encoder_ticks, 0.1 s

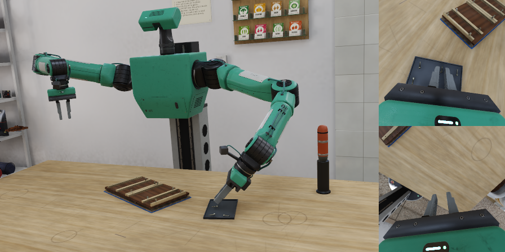R joints 120 61 -111 120 -75 88 12, 482 -291 272, -1 0 -100, 70 -71 -1, 24. L joints 67 63 -86 68 131 -62 -88, 643 460 35, 18 -63 -75, -96 -28 0, 13. Torso joints 594. Base. Camera 1797 938 528, -88 -43 -19, -42 90 -8
3408,2739,786,3413,1195,3046,2182,24,2809,2770,1070,2819,3538,1345,1046,13,594,0,0,2048

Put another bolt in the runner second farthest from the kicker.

3408,2740,786,3414,1195,3046,2182,24,2806,2767,1071,2816,3538,1346,1044,13,594,0,0,2048
